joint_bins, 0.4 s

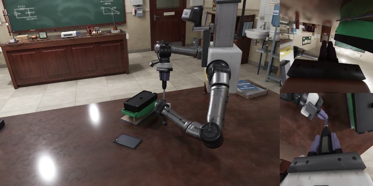R joints 98 2 -80 106 97 -84 52, 359 142 294, 0 24 -97, 79 -59 -14, 29. L joints 9 59 -22 125 112 -57 119, 359 197 119, 1 -91 -42, 100 1 0, 4. Torso joints 258. Base. Camera 233 1435 779, 20 -89 -41, -98 -20 -6

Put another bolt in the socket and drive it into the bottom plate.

128 128 128 128 128 128 128 1 132 129 128 131 128 128 133 15 128 128 128 128
